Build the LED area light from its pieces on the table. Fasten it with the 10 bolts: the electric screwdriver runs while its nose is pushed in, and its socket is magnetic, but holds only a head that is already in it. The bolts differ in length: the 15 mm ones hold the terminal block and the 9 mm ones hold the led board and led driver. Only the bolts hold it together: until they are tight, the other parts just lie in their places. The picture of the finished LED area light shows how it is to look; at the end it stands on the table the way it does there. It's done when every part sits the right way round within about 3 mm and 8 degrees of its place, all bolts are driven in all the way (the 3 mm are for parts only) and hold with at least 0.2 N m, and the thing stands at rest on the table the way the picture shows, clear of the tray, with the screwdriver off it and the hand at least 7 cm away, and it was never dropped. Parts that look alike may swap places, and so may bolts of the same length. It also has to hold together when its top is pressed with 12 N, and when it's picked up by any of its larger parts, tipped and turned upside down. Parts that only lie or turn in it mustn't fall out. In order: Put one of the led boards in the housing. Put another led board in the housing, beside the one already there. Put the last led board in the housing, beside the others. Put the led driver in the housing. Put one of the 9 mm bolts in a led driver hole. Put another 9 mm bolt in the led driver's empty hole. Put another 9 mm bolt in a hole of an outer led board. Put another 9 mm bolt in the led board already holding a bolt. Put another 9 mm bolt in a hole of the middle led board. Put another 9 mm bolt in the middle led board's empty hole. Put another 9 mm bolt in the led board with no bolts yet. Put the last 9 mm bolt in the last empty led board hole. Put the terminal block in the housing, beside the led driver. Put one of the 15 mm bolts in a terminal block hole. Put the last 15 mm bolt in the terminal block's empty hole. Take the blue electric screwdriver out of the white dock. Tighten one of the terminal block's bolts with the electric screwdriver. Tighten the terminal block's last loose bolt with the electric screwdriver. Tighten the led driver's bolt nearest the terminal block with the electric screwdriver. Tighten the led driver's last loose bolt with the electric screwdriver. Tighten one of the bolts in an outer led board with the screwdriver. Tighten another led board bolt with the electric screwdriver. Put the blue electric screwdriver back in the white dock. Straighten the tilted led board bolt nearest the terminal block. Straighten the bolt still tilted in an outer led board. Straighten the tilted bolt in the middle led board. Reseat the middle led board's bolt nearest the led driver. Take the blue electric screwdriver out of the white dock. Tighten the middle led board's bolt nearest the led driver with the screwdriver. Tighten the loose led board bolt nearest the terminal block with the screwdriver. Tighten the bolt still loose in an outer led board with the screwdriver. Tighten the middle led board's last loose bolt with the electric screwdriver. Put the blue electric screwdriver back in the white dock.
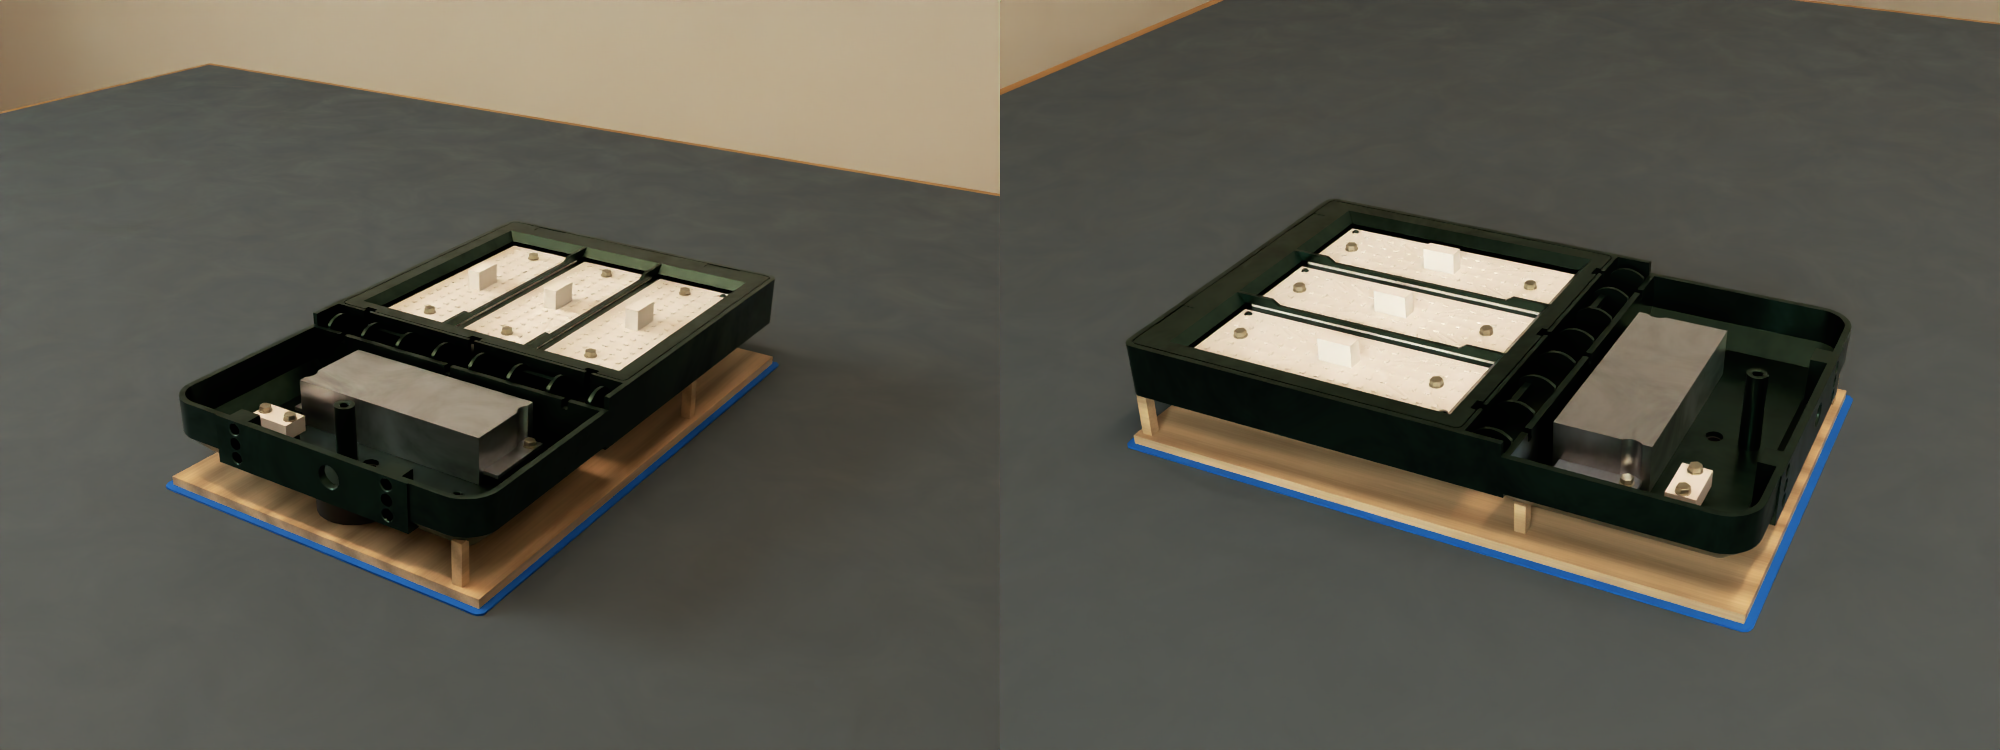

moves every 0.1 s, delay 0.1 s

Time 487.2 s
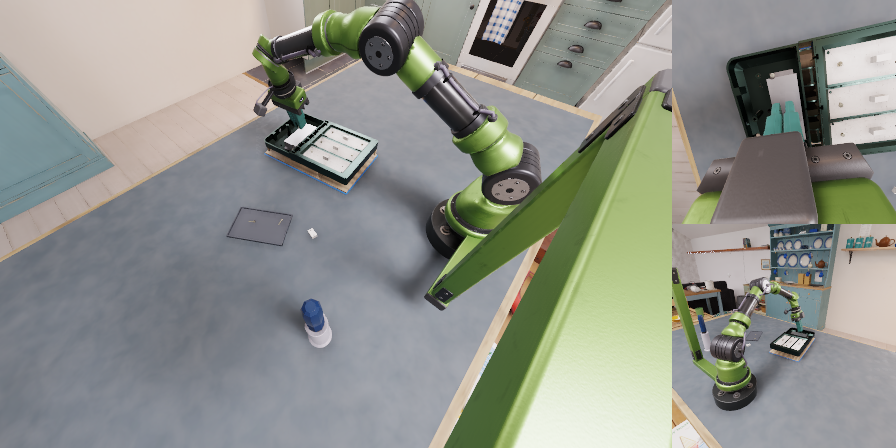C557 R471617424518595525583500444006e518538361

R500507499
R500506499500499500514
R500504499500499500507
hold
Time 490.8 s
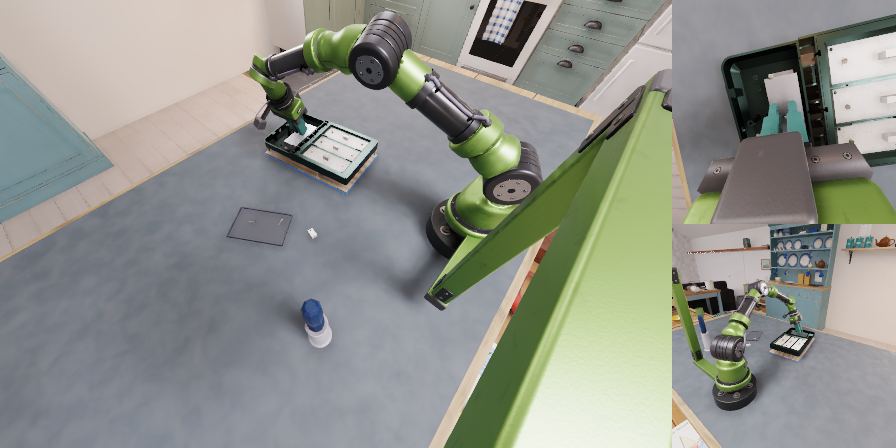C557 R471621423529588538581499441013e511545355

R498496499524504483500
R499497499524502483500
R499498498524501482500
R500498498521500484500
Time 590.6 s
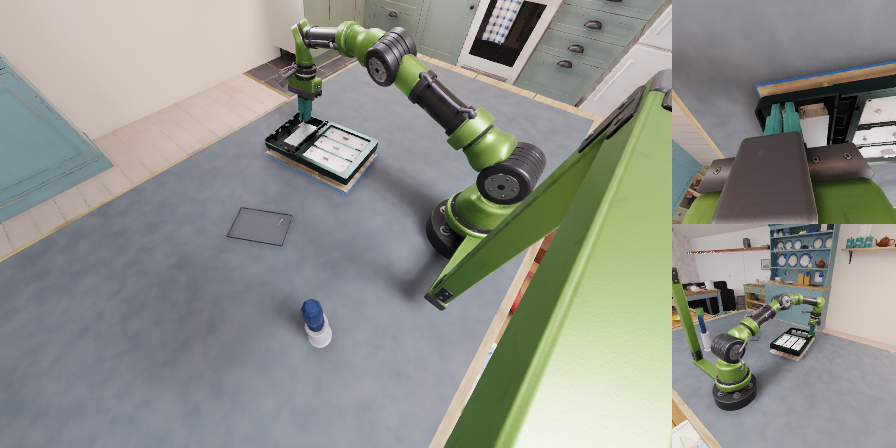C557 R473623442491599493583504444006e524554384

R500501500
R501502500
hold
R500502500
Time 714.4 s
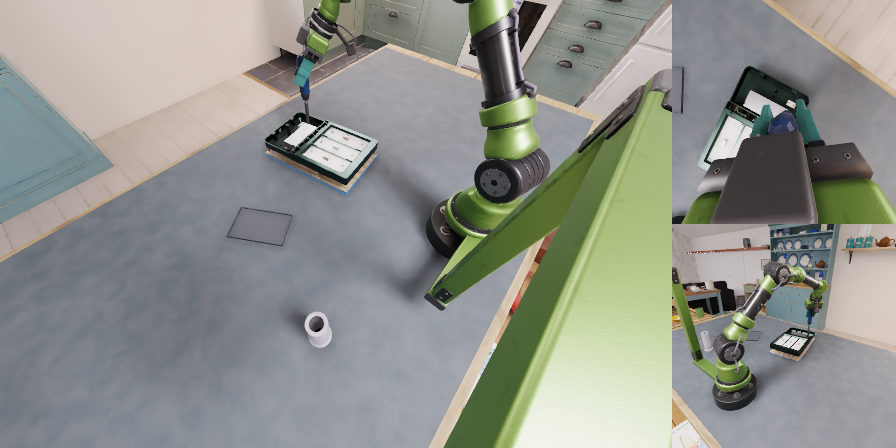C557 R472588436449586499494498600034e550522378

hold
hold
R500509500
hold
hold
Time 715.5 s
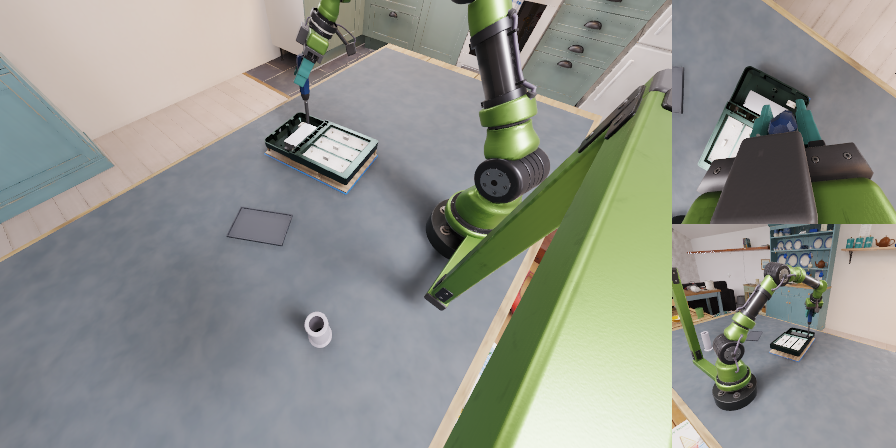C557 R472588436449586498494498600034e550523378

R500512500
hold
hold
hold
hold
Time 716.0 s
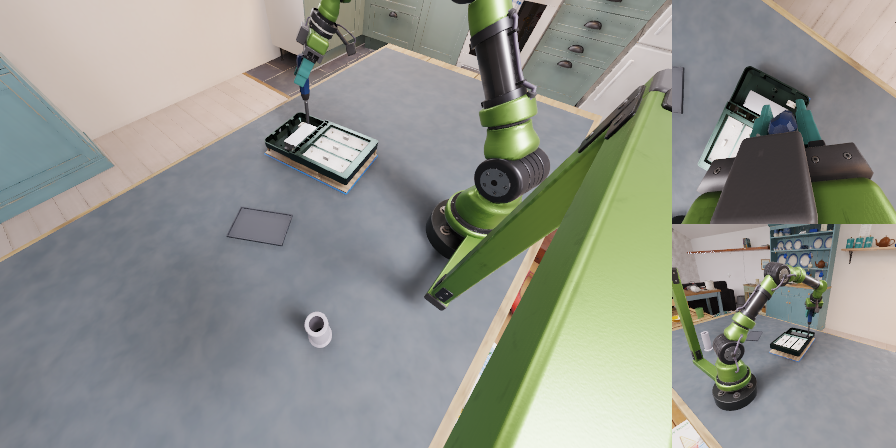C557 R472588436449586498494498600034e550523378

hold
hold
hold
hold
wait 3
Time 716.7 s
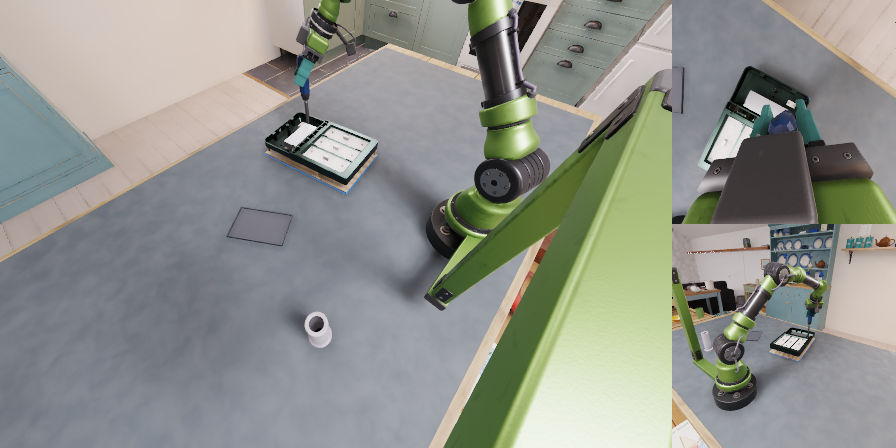C557 R472588436449586498494498600034e550523378

hold
hold
R500511500
R501509499
R501508499
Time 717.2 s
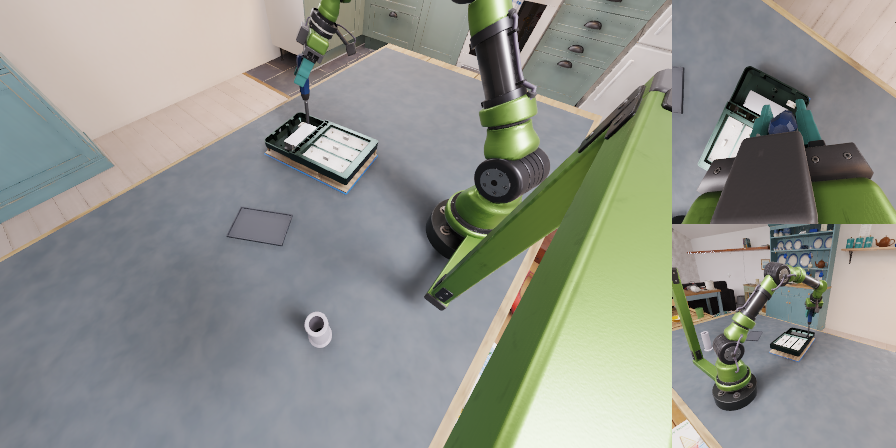C557 R472588436449586498494498600034e550523378

R501506499
R500505500
R500504500
R500503500
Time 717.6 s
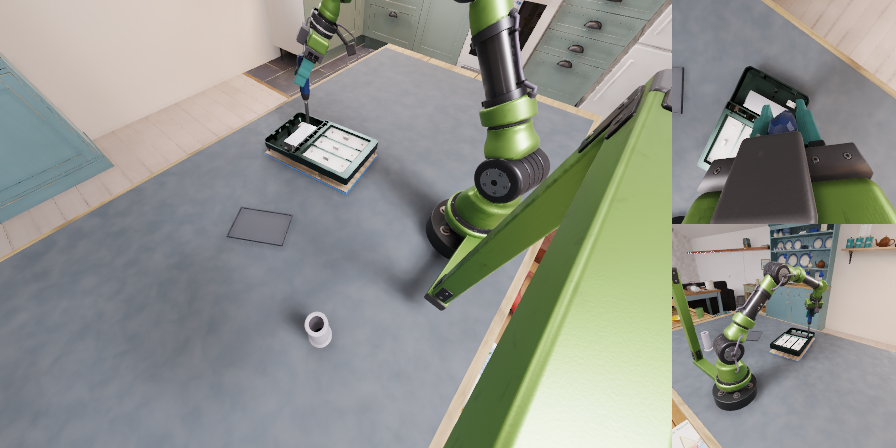C557 R472588436449586499494498600034e550522378

R501502500
R501502500
R500501500
R500500499
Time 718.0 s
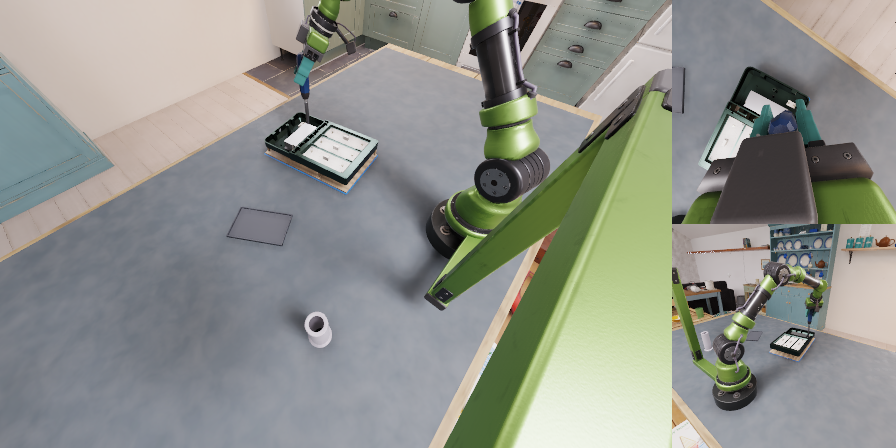C557 R472588436449586498494498600034e550522378

R500500499
hold
R500499499
hold
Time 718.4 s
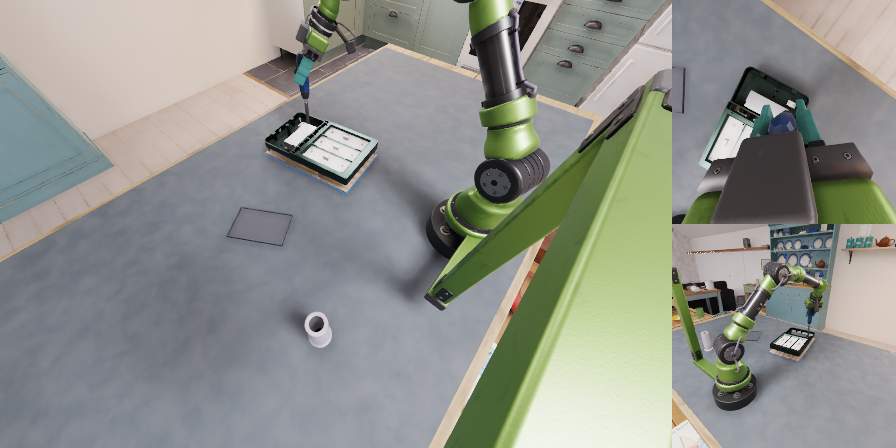C557 R472587436449586499494498600034e550522378

hold
hold
hold
hold
hold
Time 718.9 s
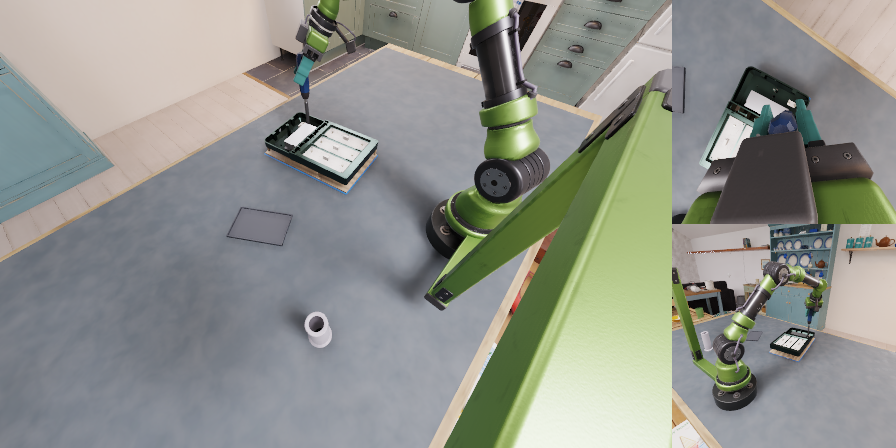C557 R472587436449586499494498600034e550522377

hold
hold
hold
hold
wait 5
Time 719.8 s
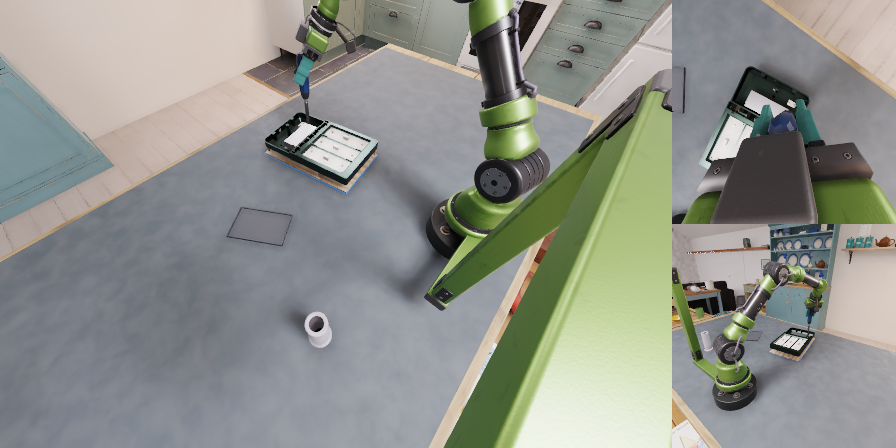C557 R472587436449586499494498600034e550522377

hold
hold
hold
hold
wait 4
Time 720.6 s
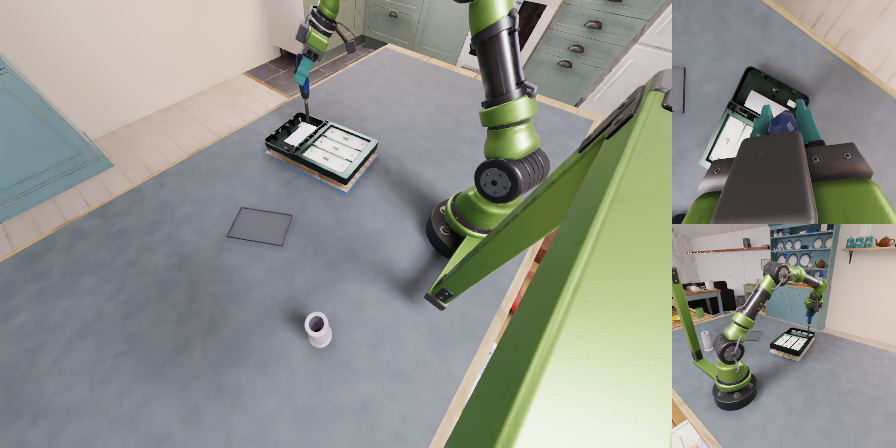C557 R472587436449586499494498600034e550522377

hold
hold
hold
R500500500
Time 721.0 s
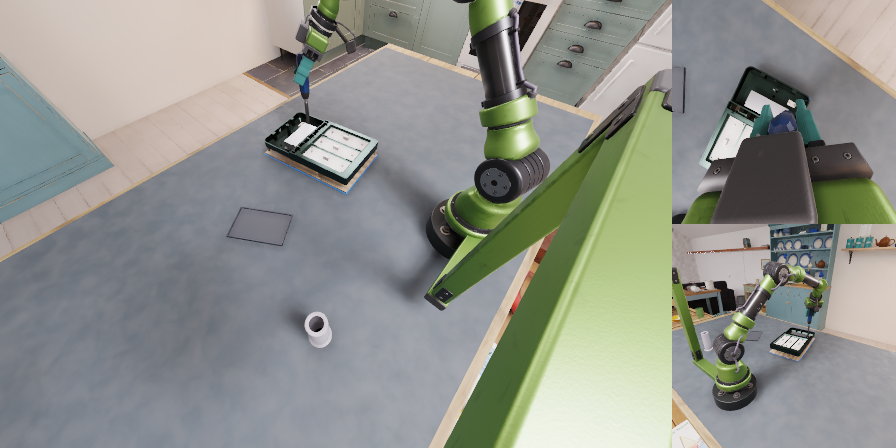C557 R472587436449586499494498600034e550522377

R501502501
hold
R500503501
R499504501
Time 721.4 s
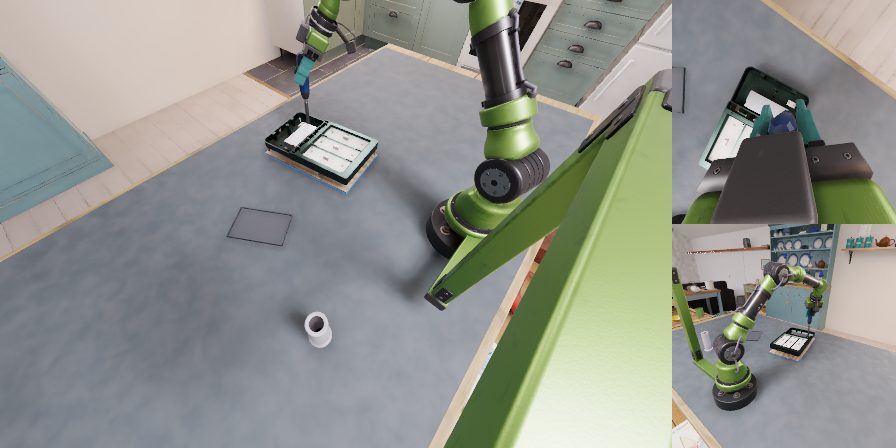C557 R472587436449586498494498600034e550523378

hold
hold
R500504500
R501504499
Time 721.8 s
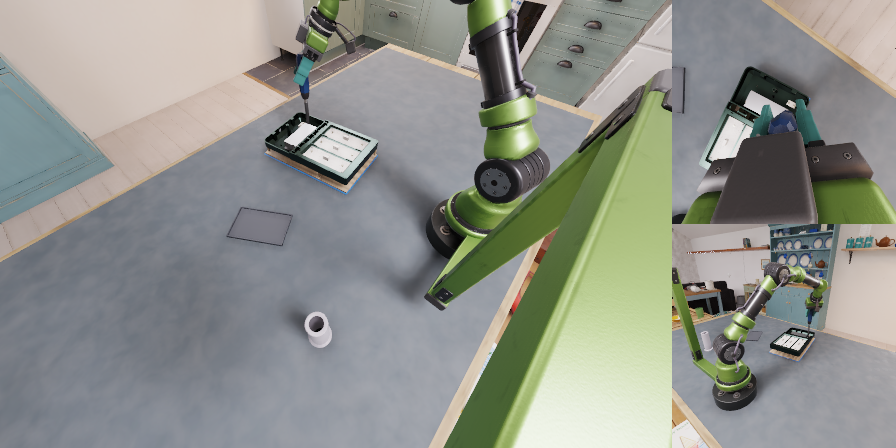C557 R472588436449586498494499600034e549523378

R501503498
hold
R501504500
hold
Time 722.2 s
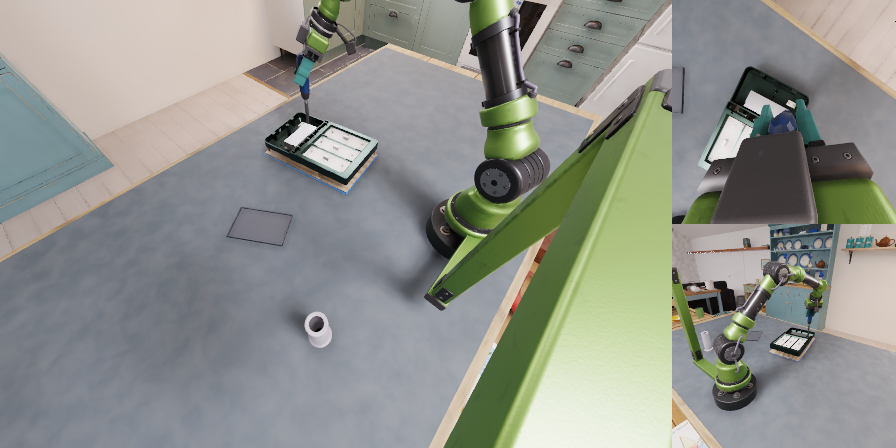C557 R472588436449586499494498600034e550522377

R501504501
R500504501
R500504500
R499504499
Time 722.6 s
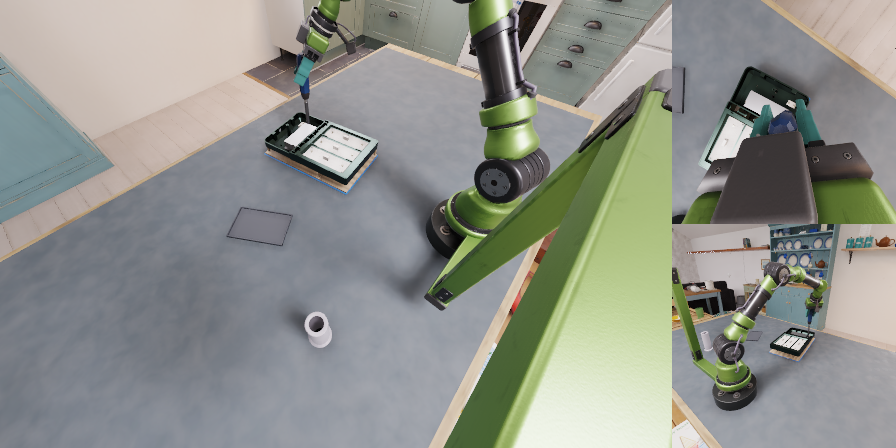C557 R472588436449586498494498600034e550523378

hold
hold
R501504500
hold
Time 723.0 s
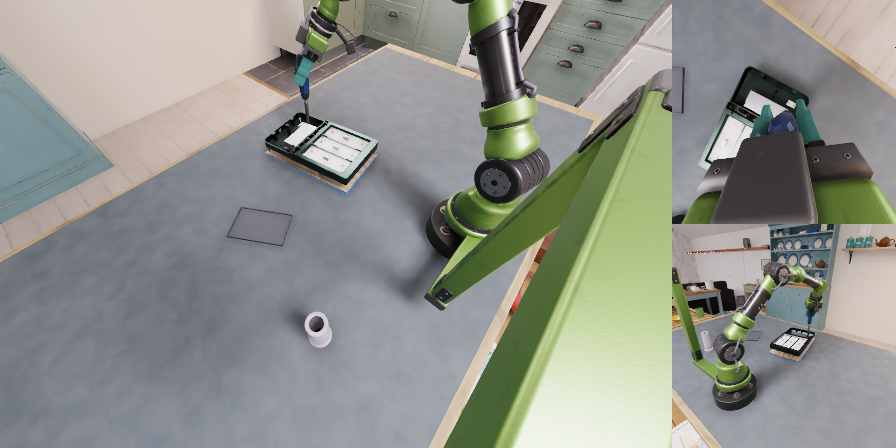C557 R472588436449586499494498600034e549523378

hold
R500504501
R500505501
hold
hold
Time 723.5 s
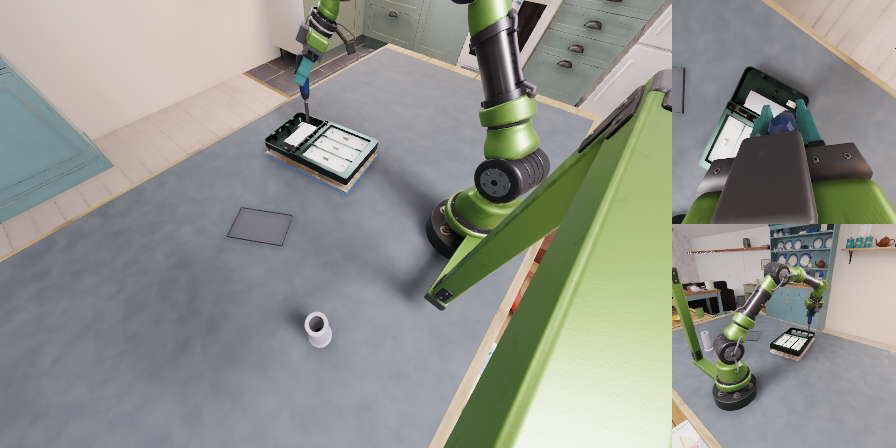C557 R472588436449586498494499600034e549523378

R500504499
R501504498
hold
R501505499
R500505500
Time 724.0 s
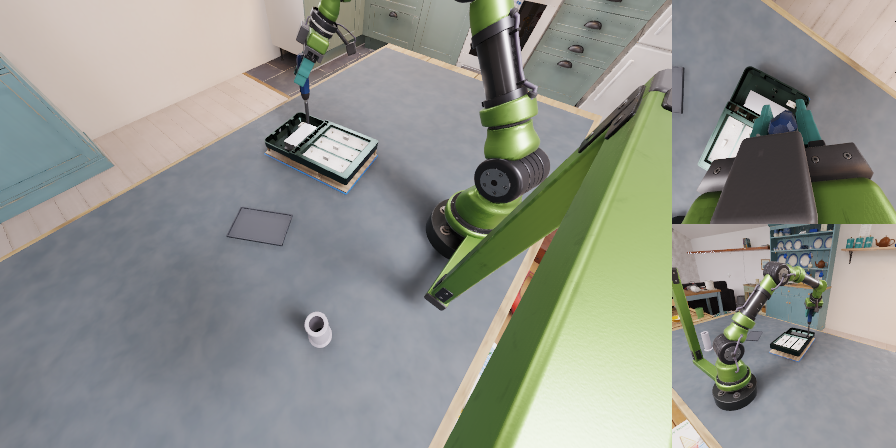C557 R472588436449586499494498600034e550522377

hold
R501505500
R501505500
hold
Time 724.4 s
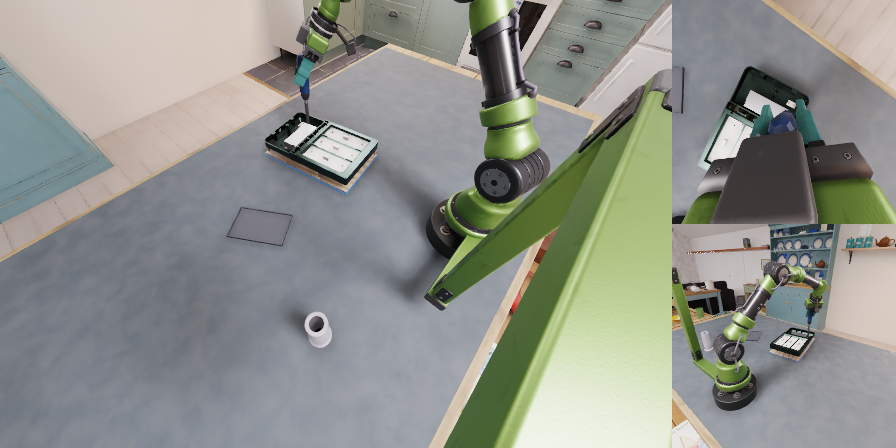C557 R472588436449586499494498600034e550522378

R500505501
hold
hold
R501506500
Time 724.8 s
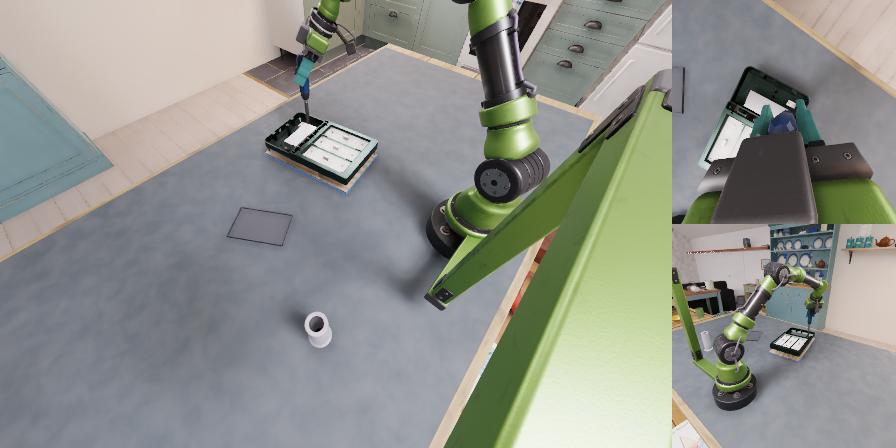C557 R472588436449586498494498600034e550523378

hold
R501506500
hold
R500506500
R500507500
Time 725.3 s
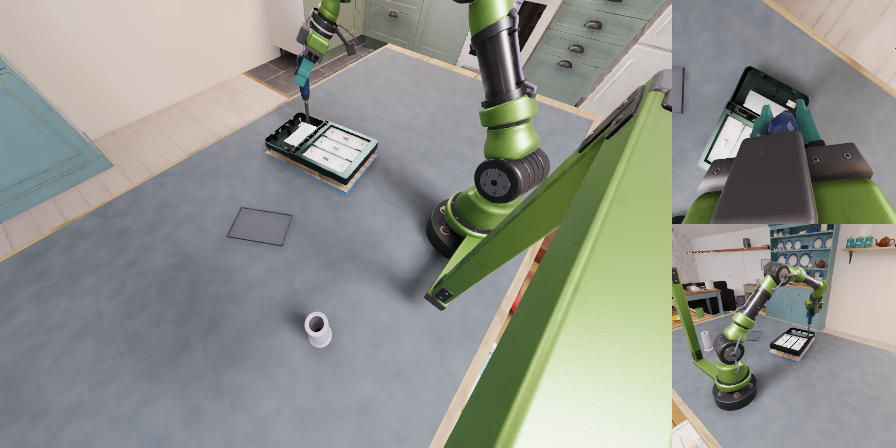C557 R472588436449586498494498600034e550523378

hold
hold
R501507499
hold
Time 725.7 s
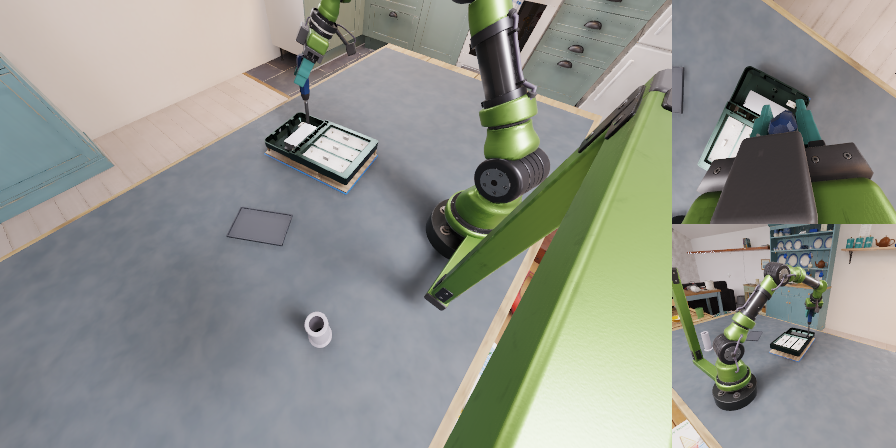C557 R472588436449586499494498600034e550523378

R501507500
hold
hold
R500508500
hold
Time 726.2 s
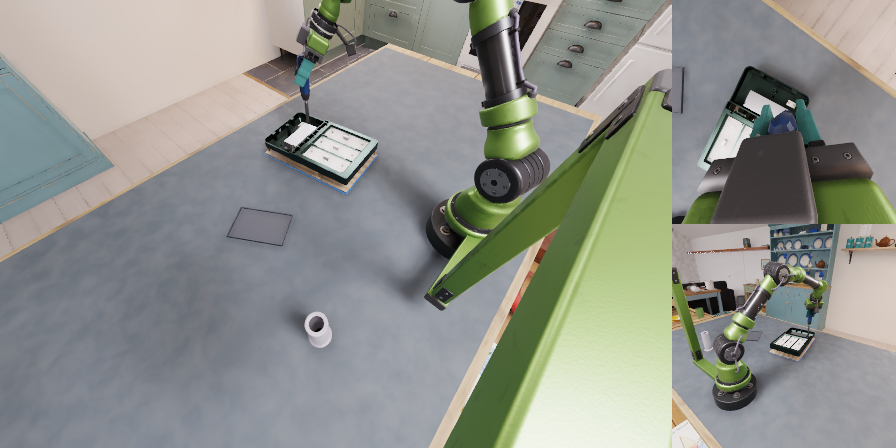C557 R472588436449586499494498600034e550522378

hold
hold
R501509500
hold
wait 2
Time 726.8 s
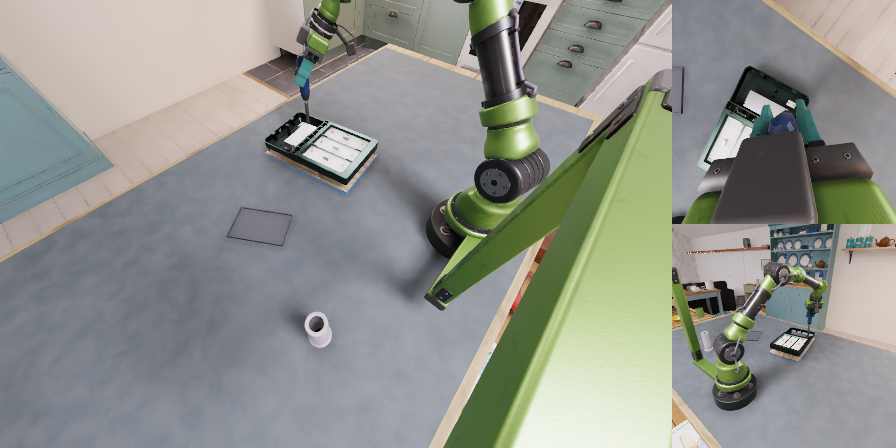C557 R472588436449586499494498600034e550522378

hold
hold
R501510500
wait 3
R500511500
hold
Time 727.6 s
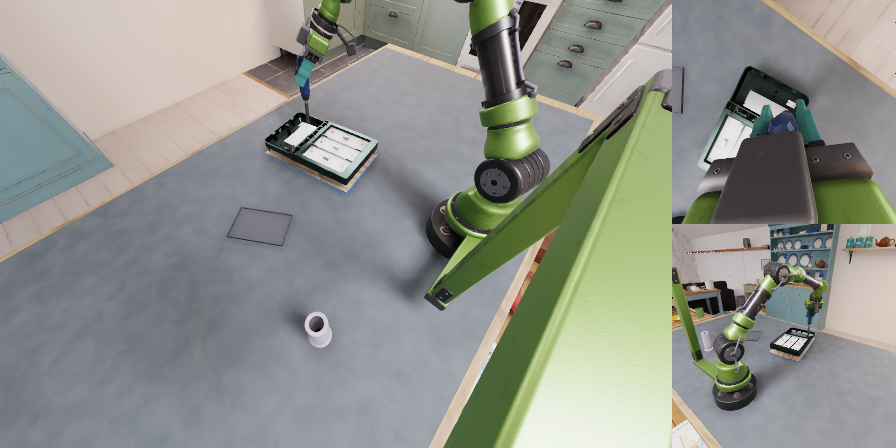C557 R472588436449586499494498600034e550522378

R500500500500500500500
hold
hold
R500503500
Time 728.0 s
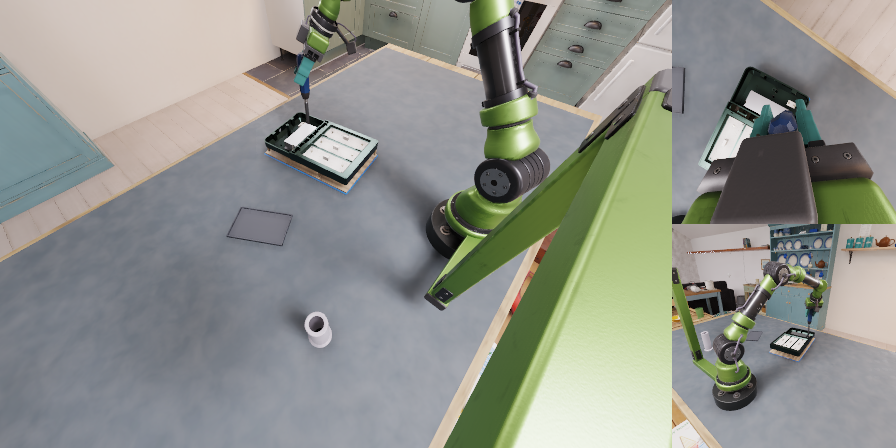C557 R472588436449586499494498600034e550522378

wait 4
R501501500
R501498500
R502495501
R502493503499500499500
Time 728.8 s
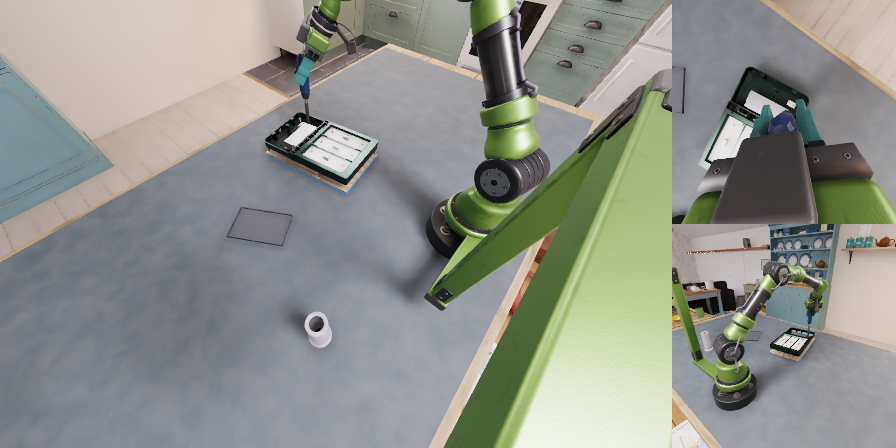C557 R472587436448586499494498600034e550522377

R502492504
hold
hold
hold
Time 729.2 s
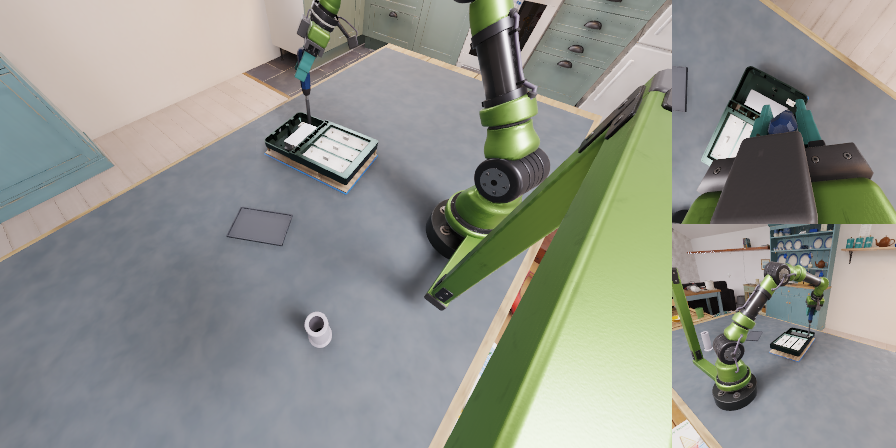C557 R473585437449586498494499600034e550522378

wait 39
R500497500
R500493500
R500491500
R500492500
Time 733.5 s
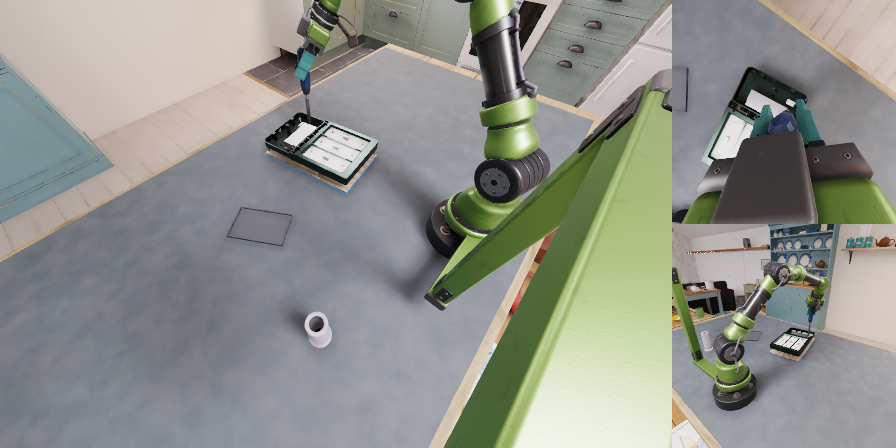C557 R473584437449586498494499600034e550522378

R500495500
hold
R500499500
hold
hold
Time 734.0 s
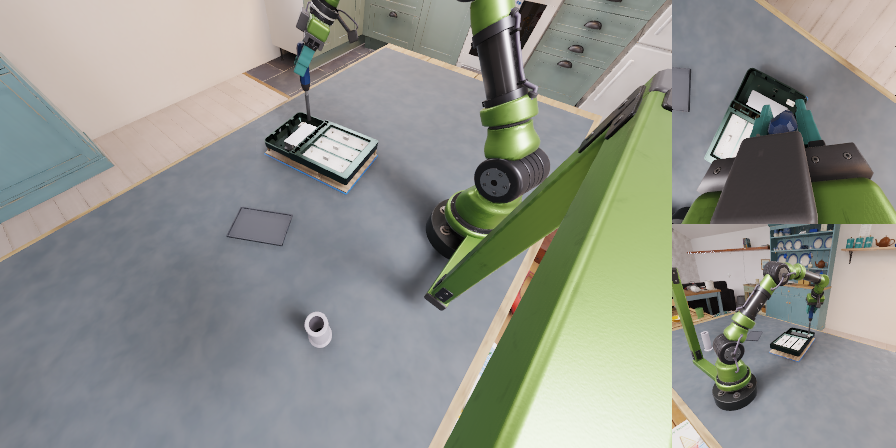C557 R473582437449586498494499600034e550522377

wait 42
R498500500
R492501498
R487501496
R486501496501500500500
R488502497
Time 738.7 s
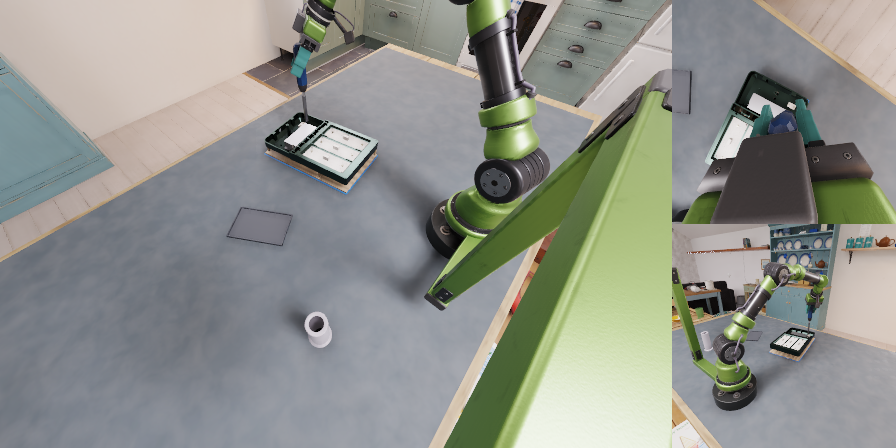C557 R470583436449586498494499600034e548523378

R492505498
R496506498
R498507498
R499505498
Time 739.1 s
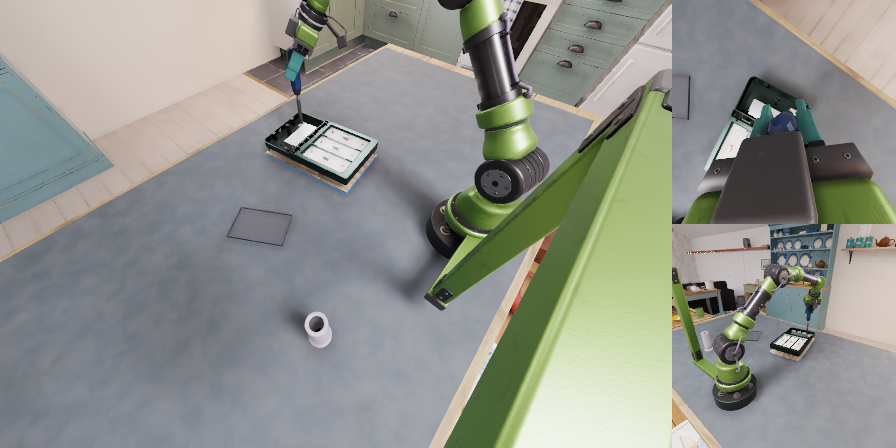C557 R466585435449586499494498600034e546524378

R501503498
hold
hold
R501500500
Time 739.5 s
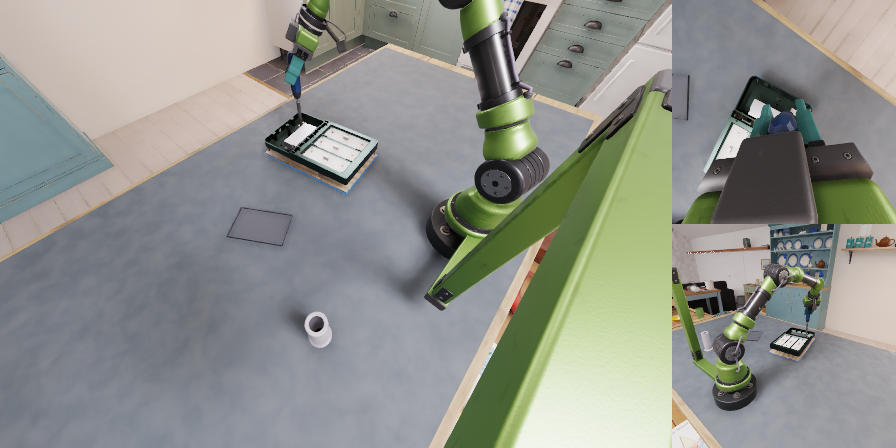C557 R466586434449586499494498600034e546524378

hold
R501499500
hold
hold
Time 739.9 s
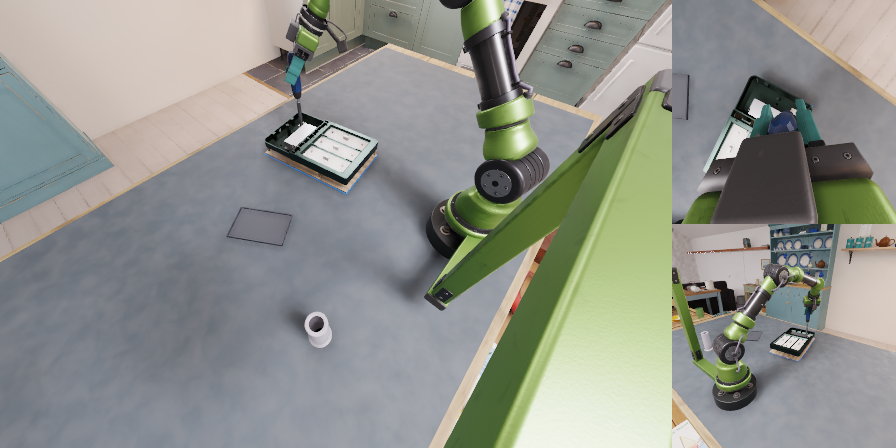C557 R466586434449586499494498600034e547524378

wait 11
R500499499
hold
R501499499
R501499500
hold
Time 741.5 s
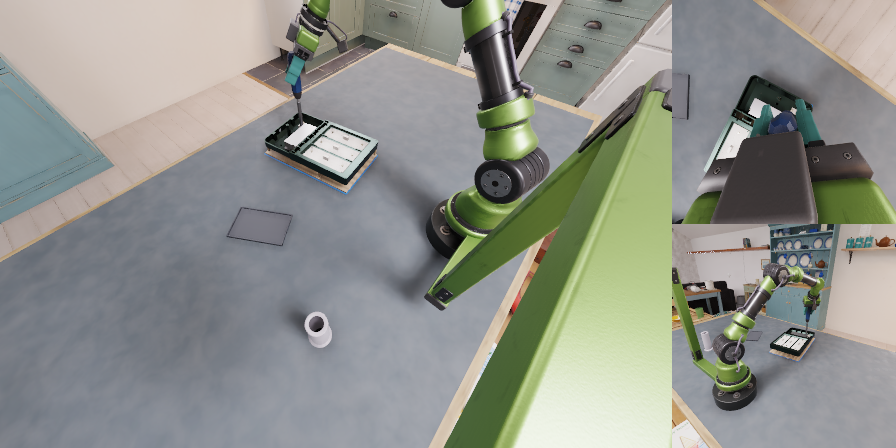C557 R467586434449586499494498600034e547524377

hold
R500499500
hold
hold
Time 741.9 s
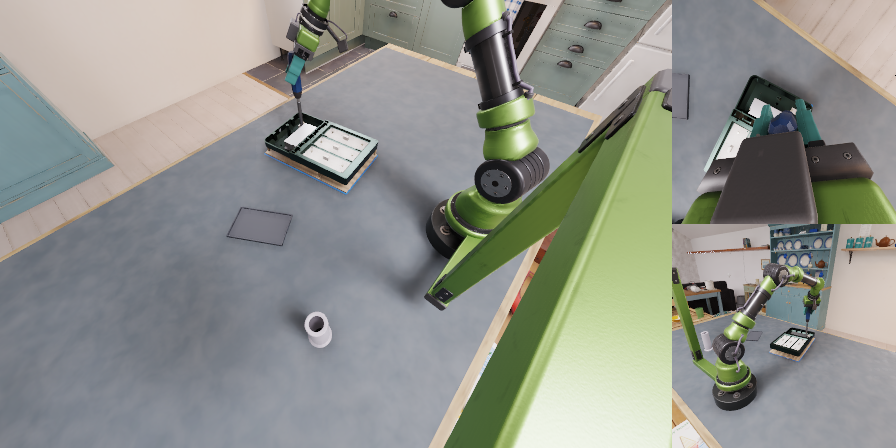C557 R467586434449586499494498600034e547524377

hold
hold
hold
hold
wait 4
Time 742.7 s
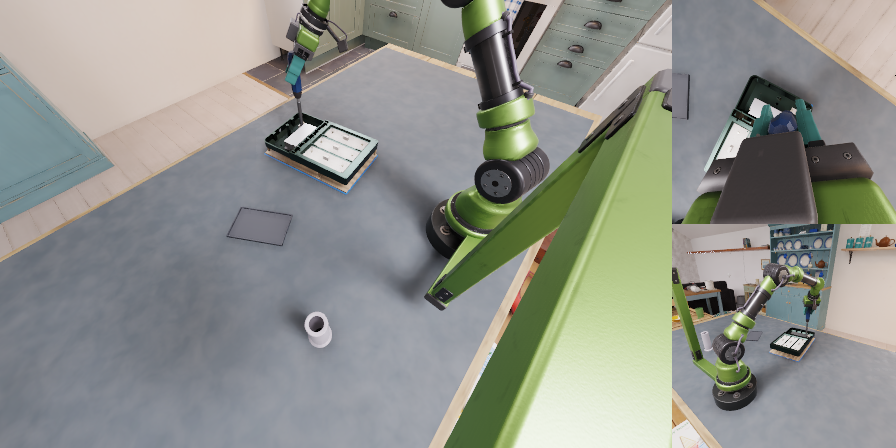C557 R467586434449586499494498600034e547524377

R501500500
hold
hold
hold
hold
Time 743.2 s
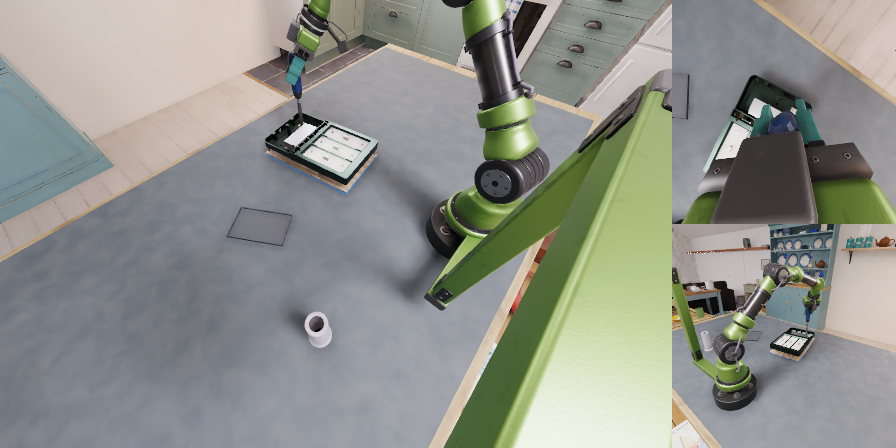C557 R467586434449586499494498600034e547523377

hold
hold
hold
hold
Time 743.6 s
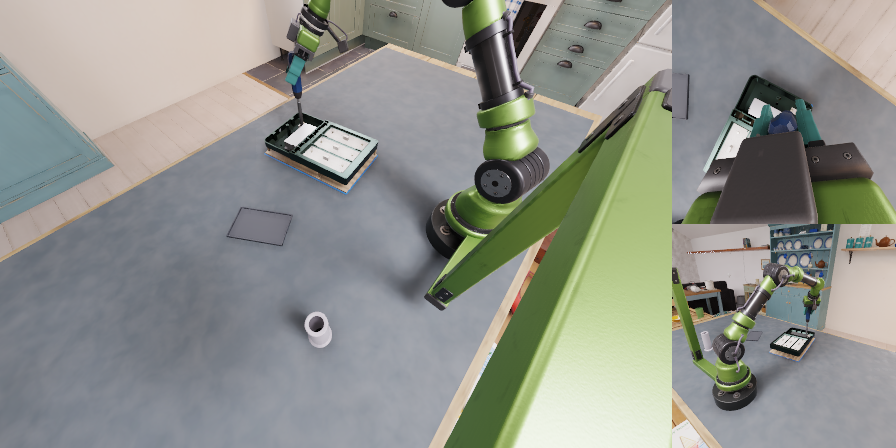C557 R467586434449586499494498600034e547523377

hold
hold
hold
hold
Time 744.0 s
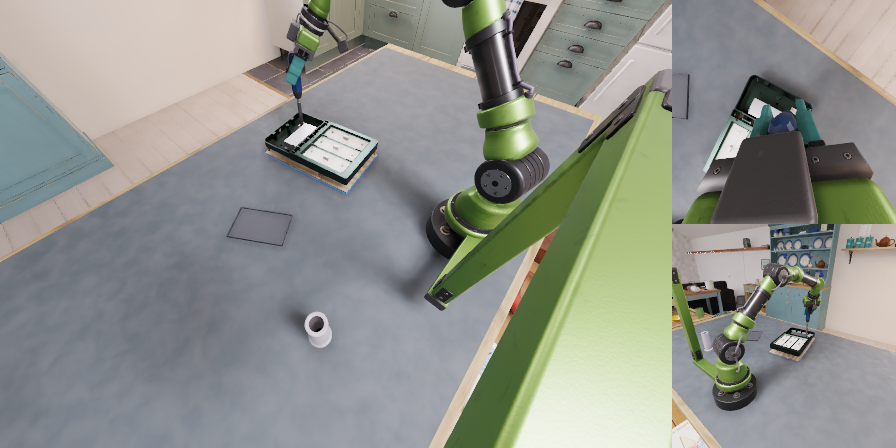C557 R467586434449586499494498600034e547523377

hold
R501499499
hold
R501499499
hold
